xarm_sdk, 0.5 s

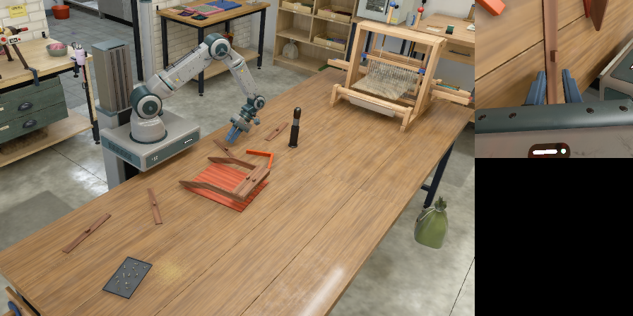R 253 332 803, -16 -65 -74, -17 -72 67, 24. Base. Camera 1355 -1029 1863, -51 66 -55, 77 63 4
arm.set_servo_cartesian([252.8, 331.8, 803.0, 138.1, 0.2, -13.7])
arm.set_gripper_position(184)
base.move(0.0, 0.0, 0.0)

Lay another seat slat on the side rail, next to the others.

arm.set_servo_cartesian([258.8, 325.4, 810.2, 147.3, -0.1, 5.0])
arm.set_gripper_position(276)
